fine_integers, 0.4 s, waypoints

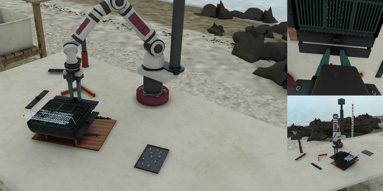R 369 -164 102, 0 0 -100, 43 -90 0, 27. Camera 1178 902 839, -68 -55 -49, -64 77 1
36926,-16409,10177,-30618,-6942,41,2674

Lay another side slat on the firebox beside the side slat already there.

36949,-16820,11428,-30687,-6605,45,2674
